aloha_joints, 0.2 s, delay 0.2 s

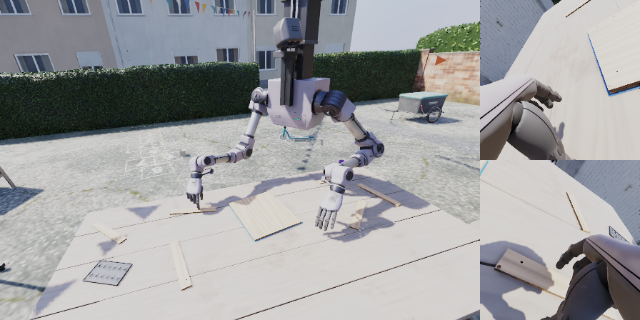R joints 21 4 81 27 -72 -39, 577 -235 35, -1 0 -100, 80 60 0, 50, tips 15 2 124, 24 90 125, 5 44 74, -11 40 66, -27 37 59. L joints -40 29 130 8 -52 23, 287 346 53, 0 0 -100, -100 0 0, 96, tips 15 12 123, 26 -105 124, 5 -106 125, -16 -106 122, -40 -102 103. Torso joints 467. Base. Camera 1122 645 734, -65 -64 -41, -69 72 -5
[-0.704, 0.502, 2.273, 0.134, -0.901, 0.407, 1.00, 0.015, 0.012, 0.123, 0.026, -0.105, 0.124, 0.005, -0.106, 0.125, -0.016, -0.106, 0.122, -0.040, -0.102, 0.103, 0.367, 0.070, 1.409, 0.463, -1.265, -0.674, 0.52, 0.015, 0.002, 0.124, 0.024, 0.090, 0.125, 0.005, 0.044, 0.074, -0.011, 0.040, 0.066, -0.027, 0.037, 0.059, 0.467, 0.000, 0.000, 0.000]

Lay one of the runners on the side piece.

[-0.704, 0.503, 2.273, 0.135, -0.900, 0.408, 1.00, 0.015, 0.012, 0.123, 0.026, -0.105, 0.124, 0.005, -0.106, 0.125, -0.016, -0.106, 0.122, -0.040, -0.102, 0.103, 0.446, 0.037, 1.207, 0.451, -1.155, -0.735, 0.26, 0.016, 0.023, 0.114, 0.023, 0.072, 0.115, 0.005, 0.044, 0.072, -0.011, 0.040, 0.064, -0.027, 0.037, 0.058, 0.467, 0.000, 0.000, 0.000]
